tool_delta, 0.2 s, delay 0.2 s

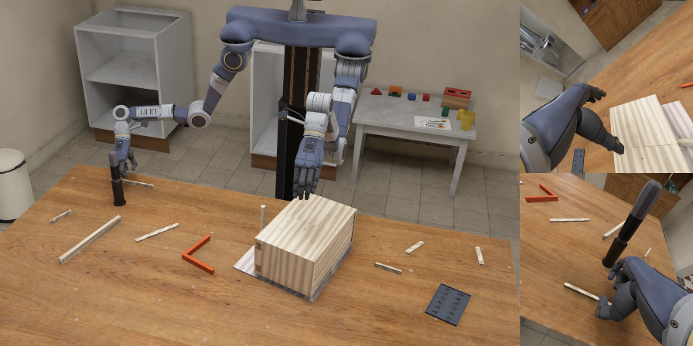R -484 1174 1832, 26 96 -8, -28 -1 -96, 21, tips 17 22 106, 17 72 107, 6 44 74, -10 40 66, -21 39 59. L 138 886 1346, 0 100 0, 28 0 96, 96, tips 15 12 123, 21 -106 124, 4 -106 125, -13 -107 122, -28 -104 102. Base. Camera 1230, 1 53 85, 100 -2 0

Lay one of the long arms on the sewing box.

R493498530500500500501t500500500i500500500m500500500l500500500 L500500500500500500500 B500500500
